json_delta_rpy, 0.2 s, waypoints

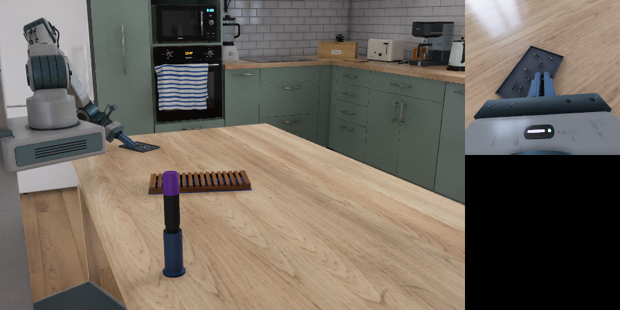R 468 198 18, 50 -65 -57, -79 -61 0, 6. Base. Camera -593 -1488 513, 67 69 -27, 72 -69 0

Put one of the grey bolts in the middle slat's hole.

{"arm": {"position": {"x": 0.0, "y": 0.2, "z": 1.9}, "rotation": {"roll": 0.3, "pitch": 0.2, "yaw": 0.0}, "grip": 0.00}}
